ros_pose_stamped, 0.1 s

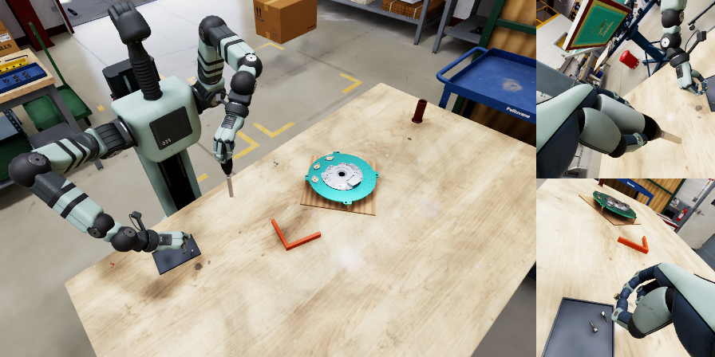R 445 -201 84, -26 29 -92, 61 79 8, 0, tips 15 35 90, 17 45 91, 6 38 53, -9 36 47. L 500 -3 368, 10 -16 -98, -39 90 -19, 27, tips 13 -19 104, 20 -59 105, 5 -58 105, -9 -36 47. Base. Camera 1124 -329 983, -56 41 -72, 65 75 -7
right_pose: {position: {x: 0.4454, y: -0.2010, z: 0.0843}, orientation: {x: -0.310, y: -0.930, z: -0.099, w: 0.172}}
right_gripper: {position: 0.0000}
right_thumb: {thumb_x: 0.0149, thumb_y: 0.0348, thumb_z: 0.0899}
right_index: {index_x: 0.0174, index_y: 0.0448, index_z: 0.0912}
right_middle: {middle_x: 0.0058, middle_y: 0.0377, middle_z: 0.0534}
right_ring: {ring_x: -0.0089, ring_y: 0.0362, ring_z: 0.0474}
left_pose: {position: {x: 0.5003, y: -0.0026, z: 0.3683}, orientation: {x: -0.203, y: 0.974, z: -0.089, w: 0.034}}
left_gripper: {position: 0.0268}
left_thumb: {thumb_x: 0.0130, thumb_y: -0.0189, thumb_z: 0.1044}
left_index: {index_x: 0.0197, index_y: -0.0590, index_z: 0.1054}
left_middle: {middle_x: 0.0054, middle_y: -0.0575, middle_z: 0.1051}
left_ring: {ring_x: -0.0085, ring_y: -0.0360, ring_z: 0.0468}
base: {forward: 0.0000, left: 0.0000, turn_left: 0.000}

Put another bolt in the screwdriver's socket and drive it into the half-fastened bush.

right_pose: {position: {x: 0.4542, y: -0.1825, z: 0.0951}, orientation: {x: -0.317, y: -0.909, z: -0.137, w: 0.232}}
right_thumb: {thumb_x: 0.0166, thumb_y: 0.0442, thumb_z: 0.0844}
right_index: {index_x: 0.0176, index_y: 0.0354, index_z: 0.0847}
right_middle: {middle_x: 0.0058, middle_y: 0.0377, middle_z: 0.0536}
right_ring: {ring_x: -0.0091, ring_y: 0.0364, ring_z: 0.0475}
left_pose: {position: {x: 0.4999, y: 0.0017, z: 0.3698}, orientation: {x: -0.214, y: 0.972, z: -0.090, w: 0.029}}
left_gripper: {position: 0.0118}
left_thumb: {thumb_x: 0.0154, thumb_y: -0.0477, thumb_z: 0.0936}
left_index: {index_x: 0.0176, index_y: -0.0433, index_z: 0.1011}
left_middle: {middle_x: 0.0052, middle_y: -0.0454, middle_z: 0.1001}
base: {forward: 0.0000, left: 0.0001, turn_left: 0.000}
